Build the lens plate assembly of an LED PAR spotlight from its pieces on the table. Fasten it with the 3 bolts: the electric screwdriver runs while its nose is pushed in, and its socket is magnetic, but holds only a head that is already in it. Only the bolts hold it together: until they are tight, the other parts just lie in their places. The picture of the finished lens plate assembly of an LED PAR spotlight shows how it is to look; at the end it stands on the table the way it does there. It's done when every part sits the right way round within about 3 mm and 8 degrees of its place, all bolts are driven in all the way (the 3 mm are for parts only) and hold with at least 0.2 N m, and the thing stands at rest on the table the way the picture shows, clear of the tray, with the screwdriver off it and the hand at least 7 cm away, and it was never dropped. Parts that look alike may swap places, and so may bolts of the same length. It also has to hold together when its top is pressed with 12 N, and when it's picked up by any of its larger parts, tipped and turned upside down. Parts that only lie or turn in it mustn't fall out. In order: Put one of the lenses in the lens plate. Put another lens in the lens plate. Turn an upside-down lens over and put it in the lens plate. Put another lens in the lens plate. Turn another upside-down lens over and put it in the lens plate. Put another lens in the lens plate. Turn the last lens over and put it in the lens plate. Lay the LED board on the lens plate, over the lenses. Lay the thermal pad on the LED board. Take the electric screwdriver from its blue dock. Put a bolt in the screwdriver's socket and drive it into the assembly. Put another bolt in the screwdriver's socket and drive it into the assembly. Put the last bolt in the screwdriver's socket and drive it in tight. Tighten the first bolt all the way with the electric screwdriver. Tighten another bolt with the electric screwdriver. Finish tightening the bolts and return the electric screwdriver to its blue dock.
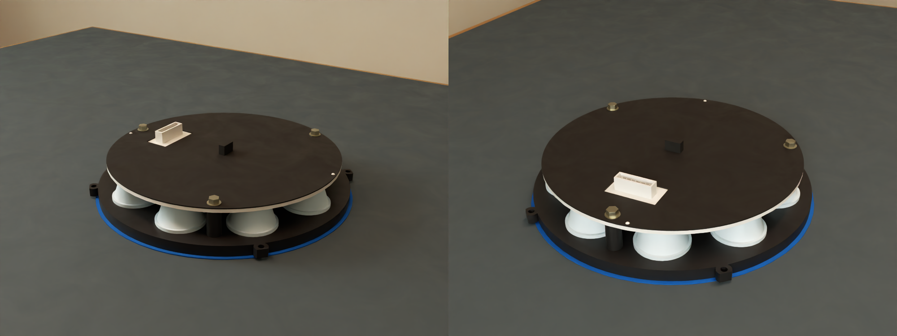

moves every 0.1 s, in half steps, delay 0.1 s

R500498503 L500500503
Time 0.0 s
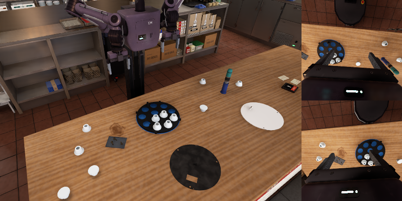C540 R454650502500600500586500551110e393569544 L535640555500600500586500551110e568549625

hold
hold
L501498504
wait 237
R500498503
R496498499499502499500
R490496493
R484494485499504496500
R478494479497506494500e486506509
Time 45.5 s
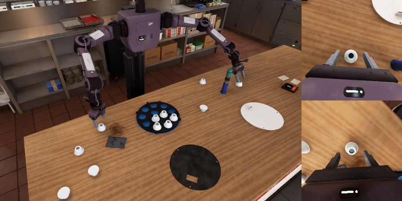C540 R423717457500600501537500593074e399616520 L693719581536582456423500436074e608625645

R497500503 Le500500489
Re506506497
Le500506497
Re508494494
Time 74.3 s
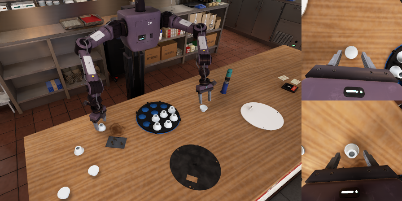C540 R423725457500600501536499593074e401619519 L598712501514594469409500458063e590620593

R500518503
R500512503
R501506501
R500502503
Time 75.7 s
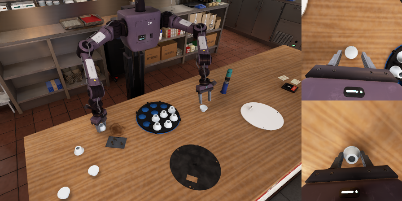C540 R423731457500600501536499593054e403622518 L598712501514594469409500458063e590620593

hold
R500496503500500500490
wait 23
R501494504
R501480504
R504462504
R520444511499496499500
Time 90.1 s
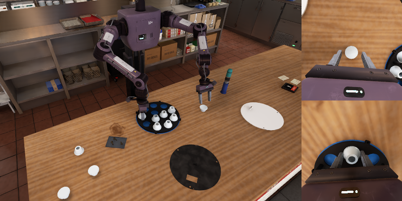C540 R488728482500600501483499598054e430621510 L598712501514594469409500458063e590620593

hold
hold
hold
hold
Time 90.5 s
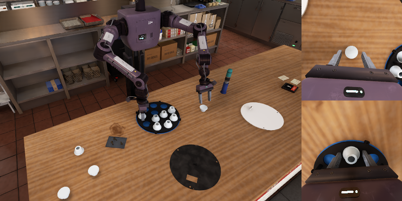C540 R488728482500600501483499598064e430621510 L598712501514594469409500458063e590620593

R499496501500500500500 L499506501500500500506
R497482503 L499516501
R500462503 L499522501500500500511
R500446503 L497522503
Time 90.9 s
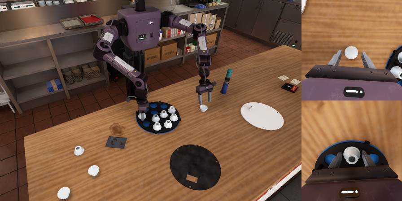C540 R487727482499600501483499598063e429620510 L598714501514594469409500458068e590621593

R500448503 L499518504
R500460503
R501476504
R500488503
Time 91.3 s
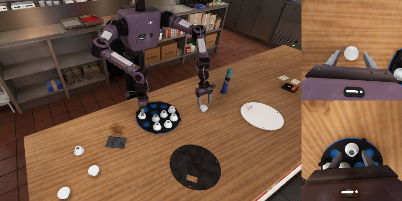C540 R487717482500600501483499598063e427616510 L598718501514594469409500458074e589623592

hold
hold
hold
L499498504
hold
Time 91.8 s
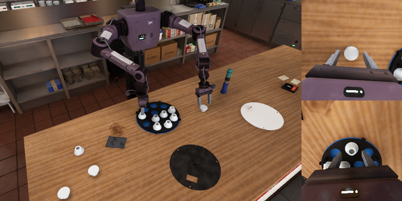C540 R488716482500600501483499598063e427615510 L598718501514594469409500458074e589623592

hold
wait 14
L500506503
L499520504
L499530504
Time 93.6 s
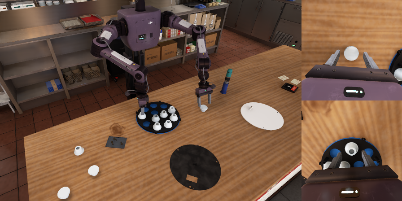C540 R488716482499600501483499598063e427615510 L598719501514594469409500458074e589623592

L500532506
L500526503
L499518504
L499508504
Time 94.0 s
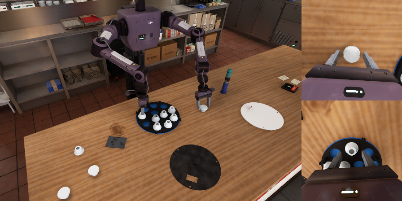C540 R488716482499600501483499598063e427615510 L598726501514594469409500458074e587627591

L500502503
hold
hold
L499498504500502500472
hold
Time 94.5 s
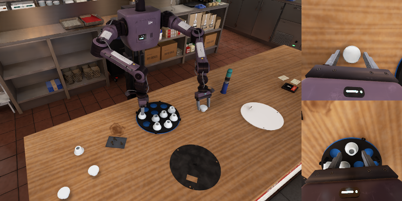C540 R488716482499600501483499598063e427615510 L598727501514594469409500458074e587628591

hold
hold
hold
hold
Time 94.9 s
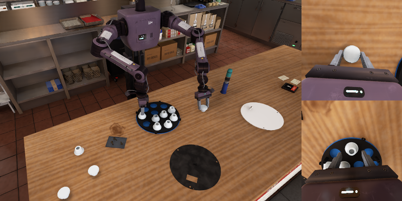C540 R488716482499600501483499598063e427615510 L598727501514594469409500459054e587628591

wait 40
R501498504500498497500 L500492503
R507494507501498493500 L500476503
R514490514504496487504e490496502 L493456504497500503500
R524486521508494477500 L480436509493500513500
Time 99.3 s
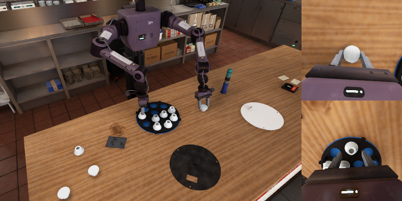C540 R488715482502600501482499598063e425615510 L598725501514594469409500459054e587627591

R533482526509494470500 L468434513488500521500
R536478529509494467500 L456448516484500529500
R539478529511492466500 L451466516481500531500
R540480530511492466500 L451474516481500534500
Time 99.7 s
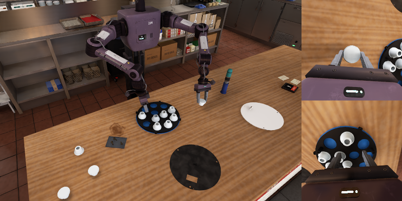C540 R495712487522597508477497597067e417616512 L591712503501592461410483460054e596622601

R540478530511492466500 L451478516481500534500
R537476530512492464500 L451476516481500531500
R537476530512492464500 L449476518481500531500e516516549
R536476529511492466500 L451474516479500533500
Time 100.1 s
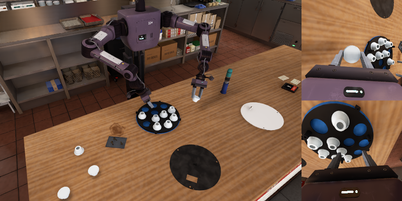C540 R504707493545587518470496595067e410619515 L580707506479583448418456464054e602626614

R536476529509492464504 L452476518479500533500
R535476530512492464500 L452476518481500534500
R536474532512492464500 L449474518479502533500
R535474530511492466500 L452474518479502533500
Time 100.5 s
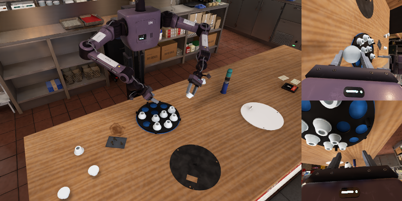C540 R512702500565570529462497593067e406623517 L569702510460567437432432472054e605630626

R535472530511492466500e501518501 L452474518479500533500
R533472529509492464500 L454474519481500531500e496524530
R533472529509492464500 L454474519481500531500
R532472531512492464500 L454472519479500533500
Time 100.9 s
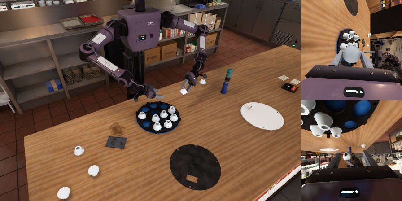C540 R520697506579549538456500590071e405627518 L559696514446545429451415483054e605636635

R532476531512492464500 L454476519479500533500
R532472528512492464500 L457474519479500533500
R529474528511492466504 L457474519481500531500
R529476528511492469500 L459474519482500530500
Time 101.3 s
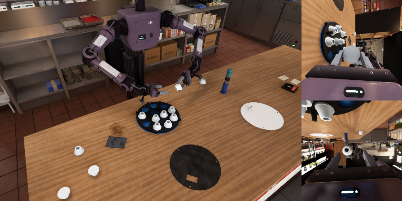C540 R527691512586523546451505587071e407634519 L549690518438519424474404497054e603642640

R524478524508494474500 L465476516484500526500
R516484515505498480497 L476484513488500519500
R507490510504498487500 L485490510495500511500
R503496506 L493496504499500504500
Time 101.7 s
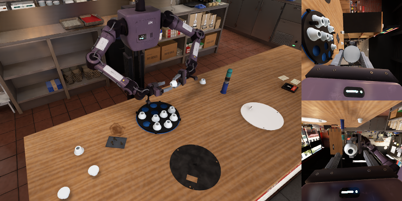C540 R533686517586503551449510585075e411642520 L542686521436498423493401508054e600649642

R500496503500500497507
hold
hold
R500498503
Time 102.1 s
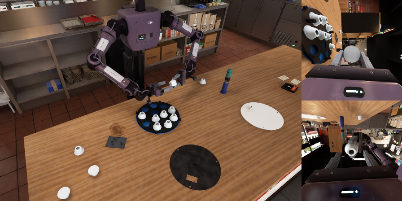C540 R533686517586500552449511585072e412643520 L541686521437497423495401509054e600649642

hold
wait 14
R504498504
R514498511
R526498516
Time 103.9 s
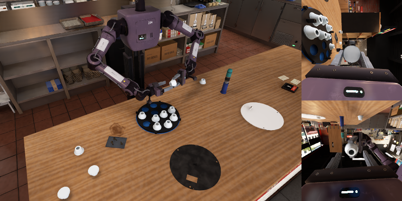C540 R534686518586500552449511585072e412643520 L541686521437497423494401509054e600649642

R534498522
R532496522
R523498517
R514498511
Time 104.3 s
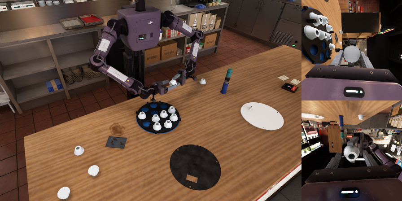C540 R541686521586500552449511585072e416645519 L542686521437497423494401509054e600649642

R509500505
R504500504
hold
hold
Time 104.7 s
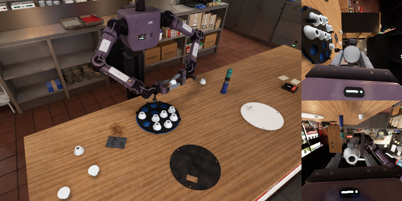C540 R543686522586500552449511585072e418646519 L541686521436497423494401509054e600649642

R499498501500498500474
hold
hold
hold
hold
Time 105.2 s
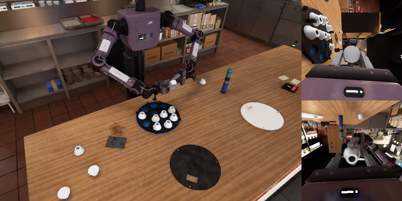C540 R543686522585500552448511585067e418646519 L541686521437497423494401509054e600649642

hold
hold
R499498501
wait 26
L497498503499500501516
hold
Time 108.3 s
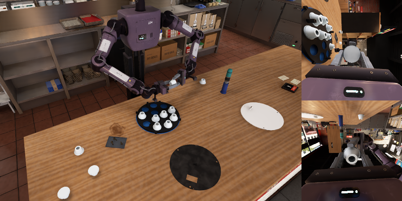C540 R543686522585500552448511585054e418646519 L541686521437496423495401509054e600649642

hold
hold
L500498503
R490498499 L511498508
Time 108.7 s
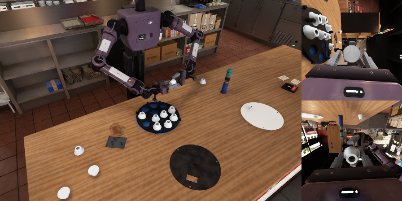C540 R543686522585500552448511585054e418646519 L541686521437496423495401509070e599650642

R480500492499500501500 L526498516
R473504488496500507500 L547500532501502496500
R469510489492500514500 L567502545503502494500
R472518492488498521500 L572510552511502488500
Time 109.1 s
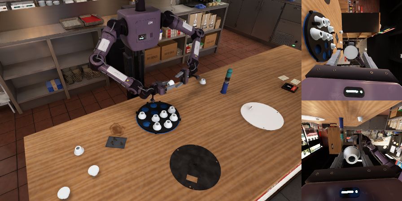C540 R538687520585504552448510585054e416644519 L549686526436498423493401509070e601647646

R476524493482498527500 L563520555519504480500
R477526495479498530500 L555524553522506474500
R473528493481498531500 L548528549524506473500
R473526493481498531500 L543528547526506473500
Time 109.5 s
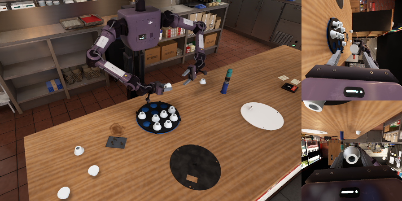C540 R533692519581529551445510583054e413635517 L563691538435518426478403495070e604636656

R473526493481498531500 L543526547526506473500
R472526495479498533500 L545526549525506471500
R473526496479498533500e515462487 L545526549525506471500
R472526495481496531500 L545526551525506471500
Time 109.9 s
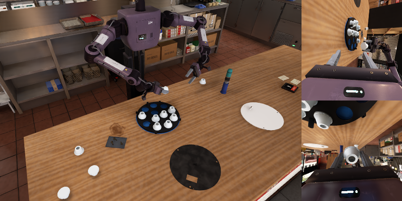C540 R527699517570555546441508581054e413628515 L573697548439546435457412478070e605627661

R473524493481496531500 L545526551526506473500
R472524492481498531500 L543524550526506473500
R470526493481498531500 L545522549524506473500e503482497
R470524493479498530500 L545522549524506473500
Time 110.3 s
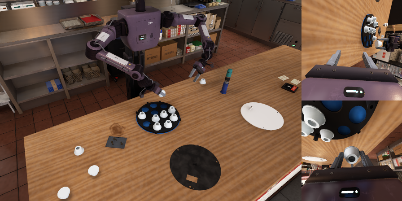C540 R521705515554576537438505578054e417621512 L584703559449569448439429465070e605623664

R470524493481498531500 L546522550525504471500
R470524493481498531500 L546524550526504473500
R470522493481498531500 L548524549526506473500
R470524491481498531500e551480493 L548522549525506471500
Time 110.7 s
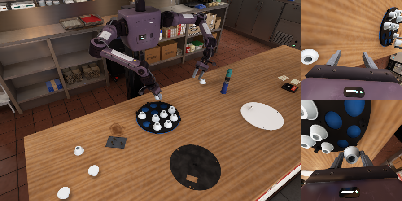C540 R515710514533591526436502577054e424616511 L595708570464586465425450456070e605620664

R469528492481498531500 L548522549525506471500e505500483
R473536493482498527500 L549520550526506473500
R479544493485498521500 L549516550525506471500
R483550497492500514500 L543520550525504474500
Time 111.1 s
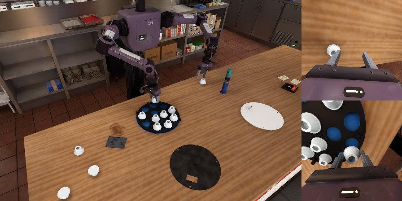C540 R509718512512598513435498576054e435612510 L606713581482597484415476453070e606620662

R493536499 L540514542521504476500
R496522501 L530510535517504480500
L520506525512502487500
L509502514507500493500
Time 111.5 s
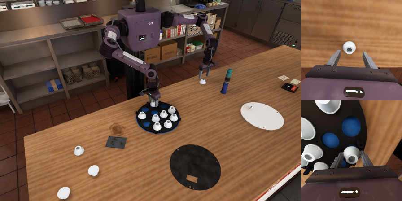C540 R508725511507599511435497576054e439616510 L615716590498600498411497454070e606620660

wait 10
L499498501
hold
hold
hold
hold
hold
hold
hold
hold
hold
R497502500500500497500
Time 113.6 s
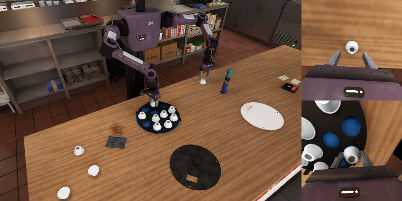C540 R508725511508599511435497576054e439616510 L616717591500600500412500453070e606621659

R497508500499500496500
R497510500
R497508500
R496504499
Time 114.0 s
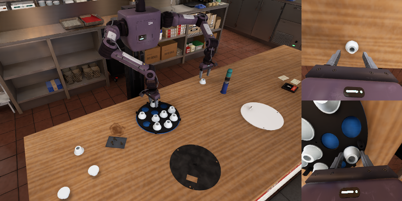C540 R508727511509599510435498576054e438617510 L616717591500600500412500453070e606621659

R494502497
R493502496497500503500
R493502499492500509500
R493502499488500513500
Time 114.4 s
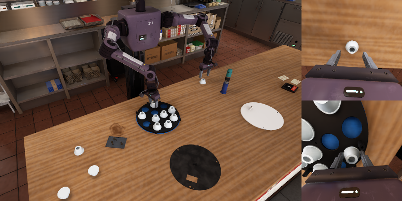C540 R508727511508599509435499576054e439618510 L616717591500600500412500453070e606621659

R494504500489500514500
R499502501492500509500
hold
hold
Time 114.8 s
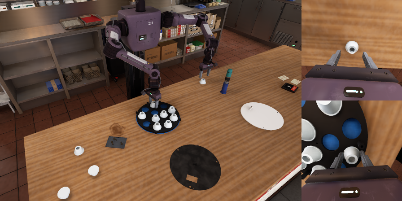C540 R508728511500600501435499576054e445617510 L616717591500600500412500453070e606621659

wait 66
R499500501500500500515
R499500501500500500509
hold
hold
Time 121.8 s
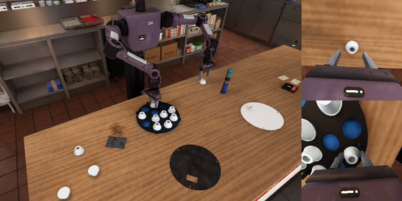C540 R508728511500600501435499576054e445617510 L616717591500600500412500453070e606621659

hold
hold
L497498500500500500505
R497490500 L497502500
R496478499 L497508500500500500504
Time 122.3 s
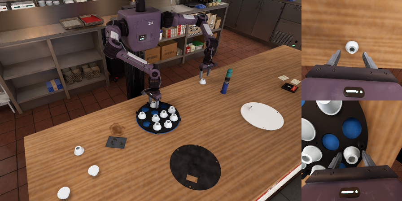C540 R508728511500600501435499576063e446617510 L616717591500600500412500453070e606621659

R497462500 L496512501
R497448503 L496512501
R496448501 L496506501
R497462500
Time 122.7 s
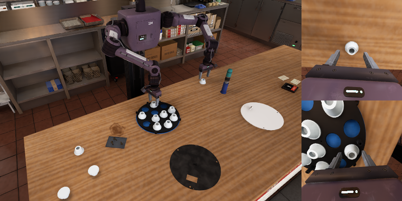C540 R508720511500600501435499576063e443613510 L615719590500600500412500453075e606621658

R499478501 L497498500
hold
hold
R497500500
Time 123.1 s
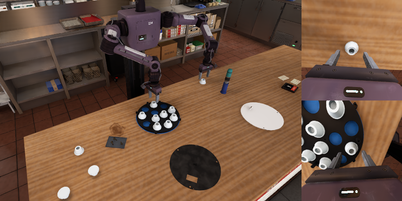C540 R508715511500600501435499576063e442611510 L615720590500600500412500453074e606621658

hold
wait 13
L499506501
L499518501
L497528500
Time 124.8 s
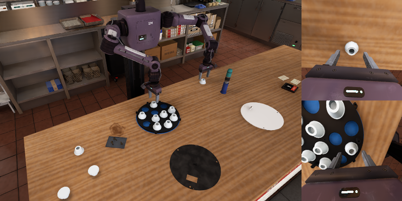C540 R507715511500600501435499576063e442611510 L615720591500600500412500453074e607622658

L497536500
L497534500
L497526503
L497516503
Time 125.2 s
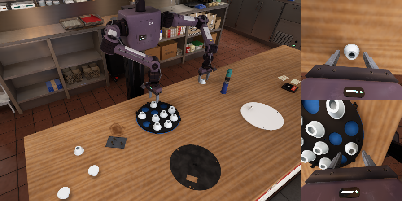C540 R508715511500600501435499576063e442611510 L615728590499600500412500453074e607624656

L499510501
L499506501
hold
hold
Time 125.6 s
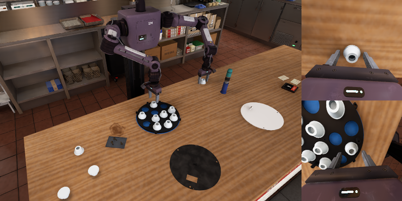C540 R507715511500600501435499576063e442611510 L615731591499600500412500453074e607625655

L497498500500502500472
hold
hold
hold
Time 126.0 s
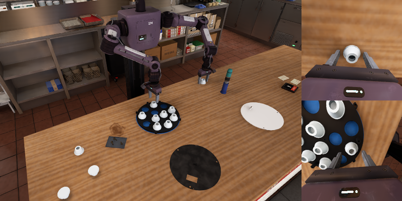C540 R507715511500600501435499576063e442611510 L615731591499600500411500454074e607625655

hold
hold
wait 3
L499496501500500500490
hold
